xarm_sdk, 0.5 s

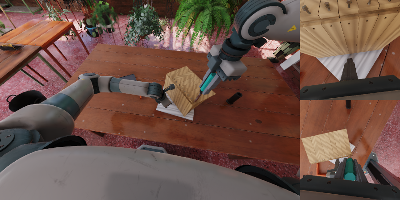R 438 -191 300, 0 0 -100, -96 -26 0, 28. L 512 -73 22, 30 -42 -86, -81 -59 0, 0. Base. Camera 122 10 656, 52 8 -85, 15 -99 0
right.set_servo_cartesian([438.2, -190.9, 300.0, 179.9, 0.0, -74.7])
right.set_gripper_position(183)
left.set_servo_cartesian([511.7, -72.9, 22.2, 179.7, -30.7, -54.0])
left.set_gripper_position(0)
base.move(0.0, 0.0, 0.0)

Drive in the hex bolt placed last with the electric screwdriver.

right.set_servo_cartesian([440.7, -191.1, 290.5, 179.9, 0.1, -74.7])
right.set_gripper_position(0)
left.set_servo_cartesian([511.5, -72.6, 12.3, 179.7, -30.1, -53.9])
base.move(-0.1, 0.1, 0.0)
